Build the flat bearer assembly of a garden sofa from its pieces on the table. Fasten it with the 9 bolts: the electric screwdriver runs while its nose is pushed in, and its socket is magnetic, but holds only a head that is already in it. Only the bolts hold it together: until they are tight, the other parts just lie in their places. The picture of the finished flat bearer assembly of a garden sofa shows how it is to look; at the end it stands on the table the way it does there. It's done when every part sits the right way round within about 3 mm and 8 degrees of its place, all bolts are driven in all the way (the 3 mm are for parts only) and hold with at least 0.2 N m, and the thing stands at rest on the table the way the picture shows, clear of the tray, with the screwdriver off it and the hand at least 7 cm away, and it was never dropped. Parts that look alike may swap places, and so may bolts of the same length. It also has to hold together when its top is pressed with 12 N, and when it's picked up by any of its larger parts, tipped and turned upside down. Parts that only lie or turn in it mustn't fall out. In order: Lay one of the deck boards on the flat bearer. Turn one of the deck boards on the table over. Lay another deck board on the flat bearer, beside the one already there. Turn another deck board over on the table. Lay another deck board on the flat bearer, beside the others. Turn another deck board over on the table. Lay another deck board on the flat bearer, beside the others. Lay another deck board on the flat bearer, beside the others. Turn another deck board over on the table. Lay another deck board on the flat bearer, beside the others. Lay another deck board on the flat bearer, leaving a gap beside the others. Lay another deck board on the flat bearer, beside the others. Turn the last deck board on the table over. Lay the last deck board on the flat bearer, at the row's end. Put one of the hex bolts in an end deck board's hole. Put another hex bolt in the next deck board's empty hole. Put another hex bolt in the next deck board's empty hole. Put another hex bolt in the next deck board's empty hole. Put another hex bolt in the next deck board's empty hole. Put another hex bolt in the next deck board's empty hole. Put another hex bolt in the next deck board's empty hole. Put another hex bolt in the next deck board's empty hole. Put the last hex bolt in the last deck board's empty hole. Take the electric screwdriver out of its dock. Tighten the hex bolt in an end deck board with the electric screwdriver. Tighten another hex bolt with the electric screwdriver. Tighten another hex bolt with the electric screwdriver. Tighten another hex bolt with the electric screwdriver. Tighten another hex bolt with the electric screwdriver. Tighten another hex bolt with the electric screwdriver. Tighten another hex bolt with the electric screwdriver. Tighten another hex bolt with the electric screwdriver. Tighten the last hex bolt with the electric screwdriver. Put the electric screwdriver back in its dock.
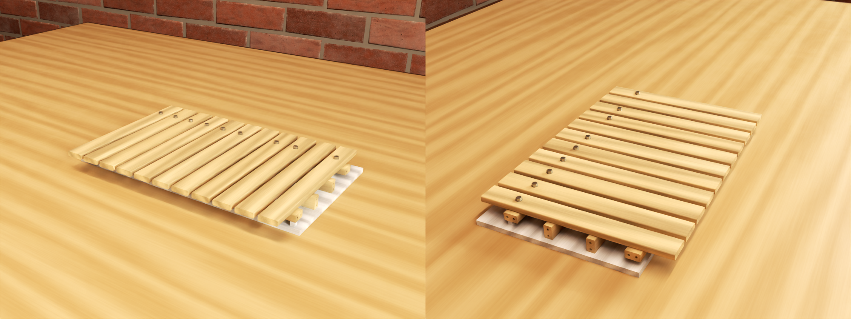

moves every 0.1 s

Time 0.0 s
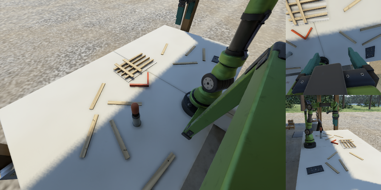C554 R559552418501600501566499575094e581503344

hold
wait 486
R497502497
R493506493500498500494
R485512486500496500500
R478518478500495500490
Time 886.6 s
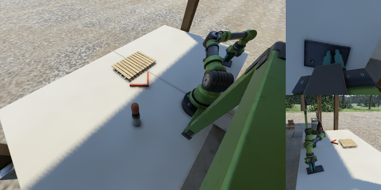C554 R681632444506598519597499475015e605572406

hold
R500500500500500500494
hold
hold
R500500500500500500504
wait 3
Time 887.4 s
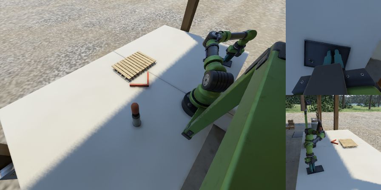C554 R681632443506598519597499475012e605572406

R500500500500500500488
hold
hold
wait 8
R499497500500499500500
R498492500
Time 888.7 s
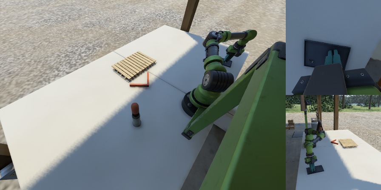C554 R681632443505598519597499476006e605571406

R491487499500496500500
R480481498500492500500e482487502
R468481497500487500500
R461485497500483500500
R457490496499482501500
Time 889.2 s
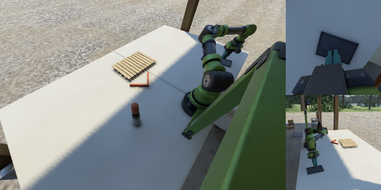C554 R669624442502598521600499494006e593563407

R456493496499481501500e466482498
R455496496499481501500
R455497496500481500500
R454499496500481500500e466486493
R454502496499481500500
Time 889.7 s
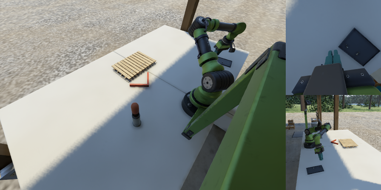C554 R645621440495598520596499528006e575554405

R454504496499481501500
R455506496499481501500
R455509496500482500500e471494489
R456512497500482500500
R460515497500483500500
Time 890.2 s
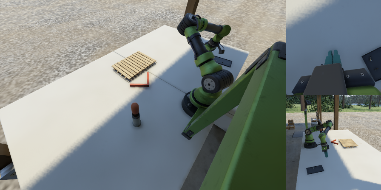C554 R621625438488598516581500559006e558550399

R468517497500486500500
R479516498500491501500e488507497
R491514499
R498510500499499500500
R500506500
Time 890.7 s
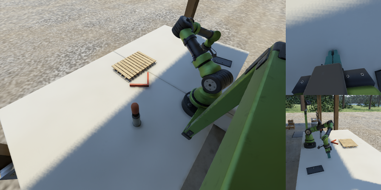C554 R611633437485598514571501570006e553552397

R501503500500500500515
R501501500500500500506
hold
hold
hold
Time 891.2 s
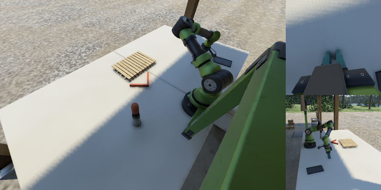C554 R611633437486598513571501570020e553552397

hold
hold
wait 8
R500497500
R500494500
R501490500498500497500
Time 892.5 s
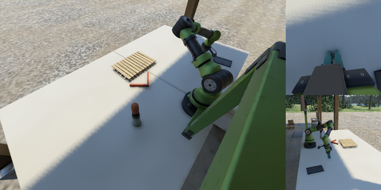C554 R611632437486598513571501570012e553551397

R500490499495500494505
R501493498491500492500
R501497498489501490500
R502499498488500488500
R502500498487500487500e488521501
